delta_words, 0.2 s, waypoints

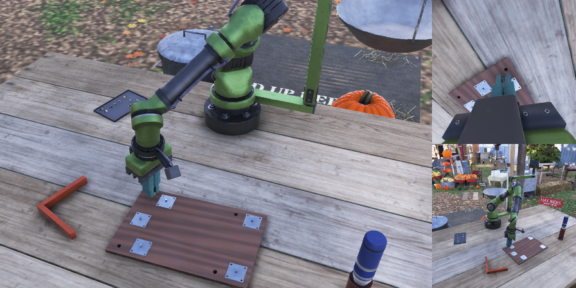R -160 697 685, -8 99 7, 63 0 78, 7. Camera 1502, -1 64 77, 100 1 0

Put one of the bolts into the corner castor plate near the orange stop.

R right 36 up 2 near 19 tipaway 16 cw 15 tipleft 16 open 1
